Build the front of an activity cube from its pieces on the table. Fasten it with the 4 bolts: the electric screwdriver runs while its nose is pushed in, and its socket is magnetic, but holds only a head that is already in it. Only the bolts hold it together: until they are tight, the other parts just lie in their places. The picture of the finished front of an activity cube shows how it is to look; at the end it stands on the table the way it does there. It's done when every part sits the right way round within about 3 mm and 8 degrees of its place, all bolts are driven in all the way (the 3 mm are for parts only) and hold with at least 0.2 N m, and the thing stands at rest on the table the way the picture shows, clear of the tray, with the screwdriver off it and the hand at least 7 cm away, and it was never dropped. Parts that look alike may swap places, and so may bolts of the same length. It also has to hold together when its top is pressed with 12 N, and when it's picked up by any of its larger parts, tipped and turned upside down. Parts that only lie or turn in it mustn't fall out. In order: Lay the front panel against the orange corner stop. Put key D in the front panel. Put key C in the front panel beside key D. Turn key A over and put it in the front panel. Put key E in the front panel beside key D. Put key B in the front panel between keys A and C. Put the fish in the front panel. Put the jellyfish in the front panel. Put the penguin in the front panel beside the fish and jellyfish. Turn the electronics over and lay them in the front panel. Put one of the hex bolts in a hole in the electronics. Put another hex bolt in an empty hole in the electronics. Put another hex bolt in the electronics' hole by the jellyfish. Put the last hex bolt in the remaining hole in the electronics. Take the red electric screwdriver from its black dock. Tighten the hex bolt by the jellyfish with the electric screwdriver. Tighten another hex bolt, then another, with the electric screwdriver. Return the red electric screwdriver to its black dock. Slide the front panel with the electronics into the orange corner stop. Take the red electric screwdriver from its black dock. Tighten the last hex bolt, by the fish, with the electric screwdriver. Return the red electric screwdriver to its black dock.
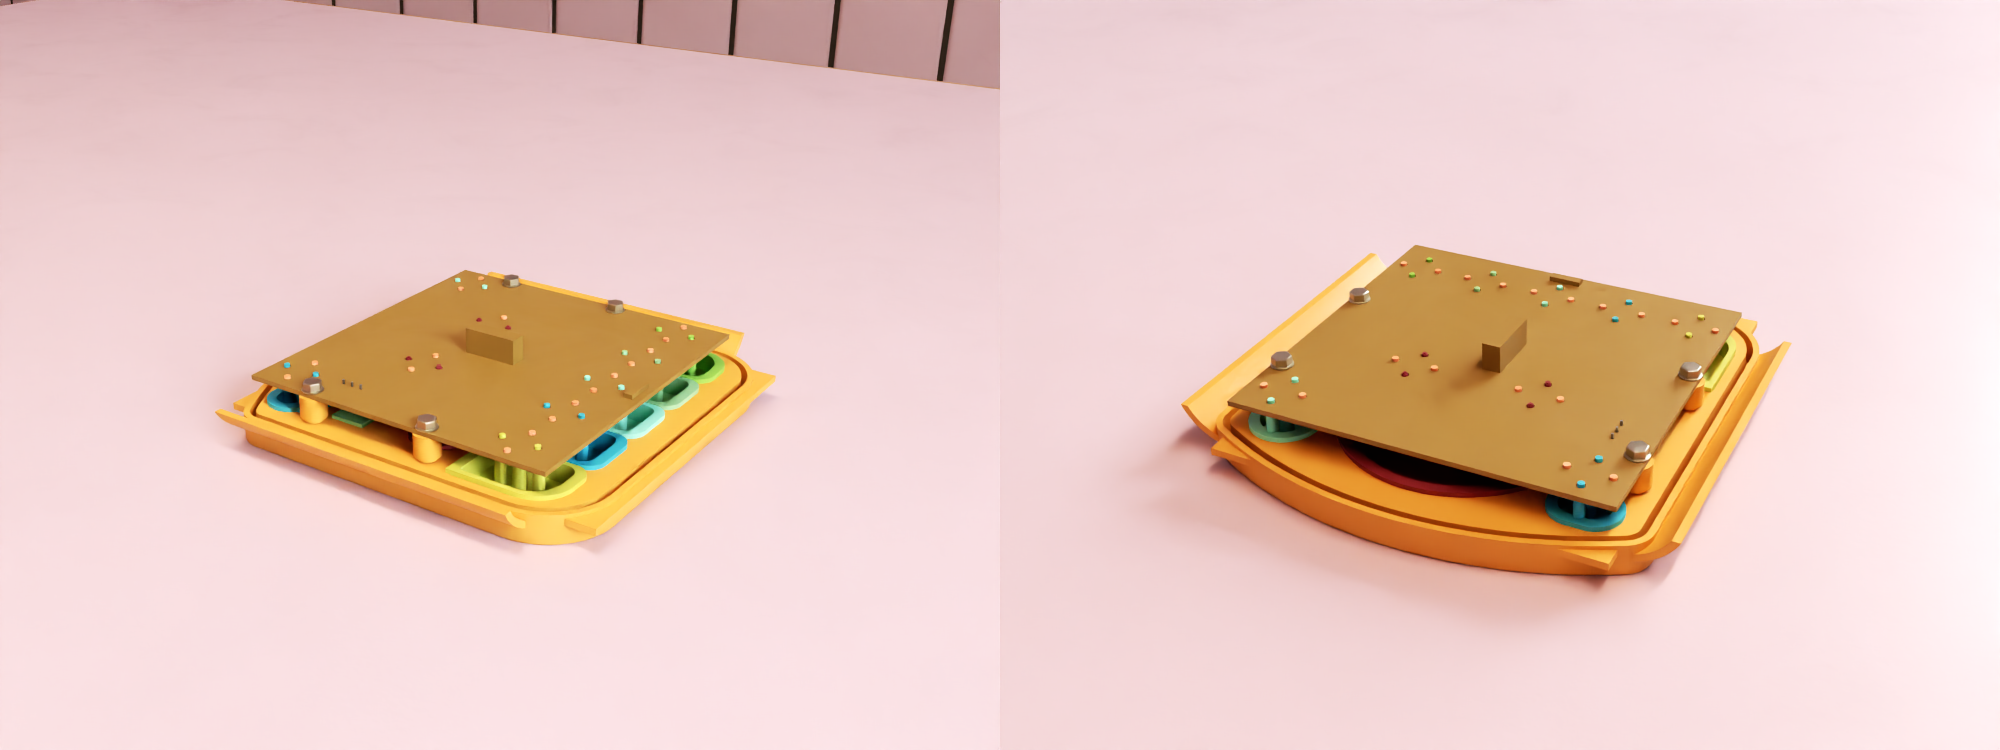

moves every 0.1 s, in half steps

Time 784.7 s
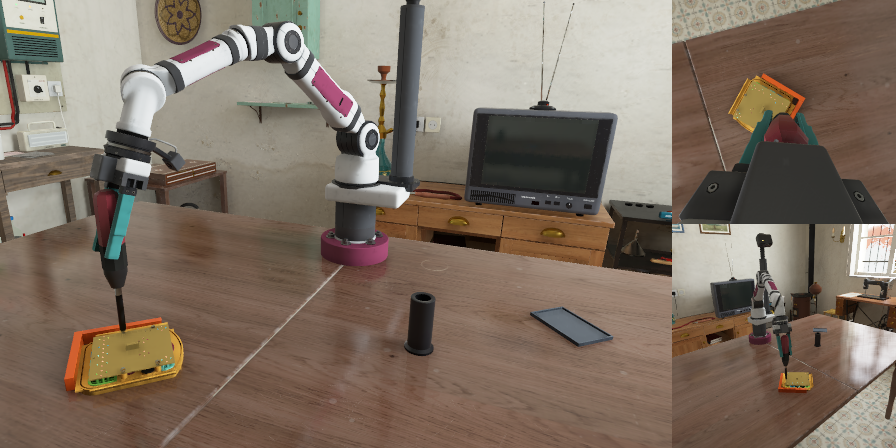C517 R414563409478594474425500566034

hold
R503498499
hold
R502502501
R502504501
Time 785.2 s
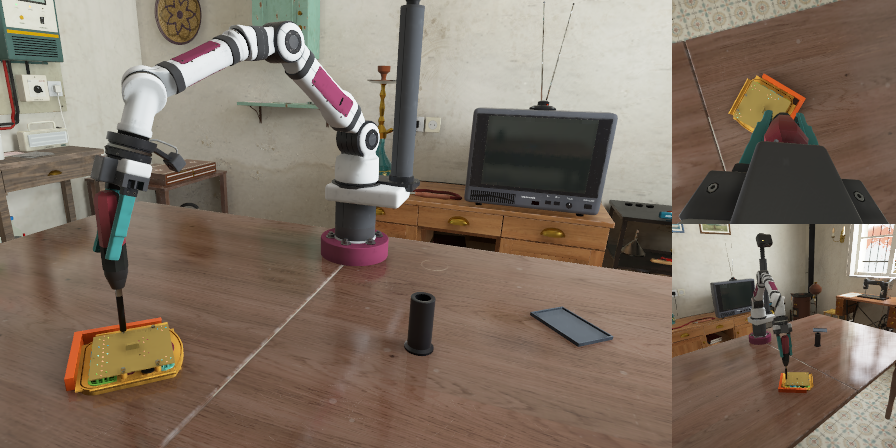C517 R414563408477594474425500566034

R500504500
R500506500
R500506500501500498500
R500506500
R500506500
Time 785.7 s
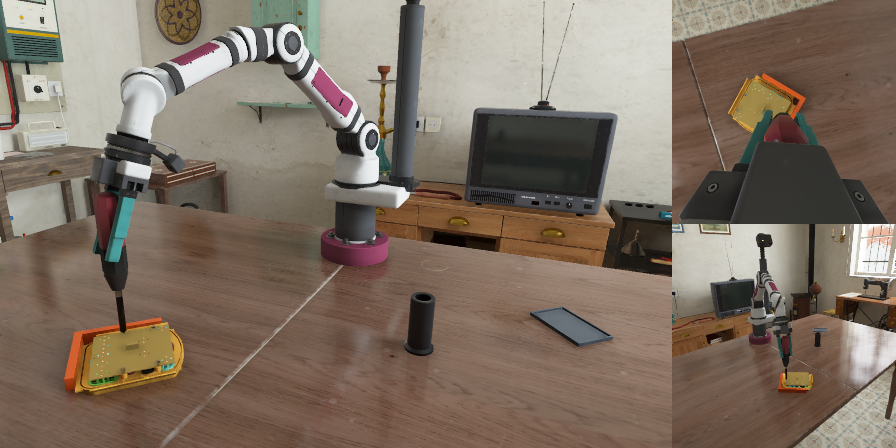C517 R414564408478594474425500566034

R499506502
R499508502
hold
R502508501
R502508501
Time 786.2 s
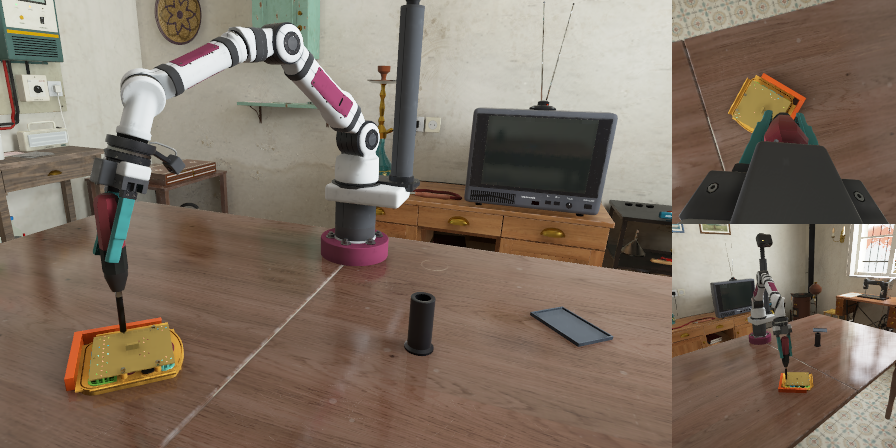C517 R414564408478594474425500566034

R501508503
R499510502
hold
hold
hold
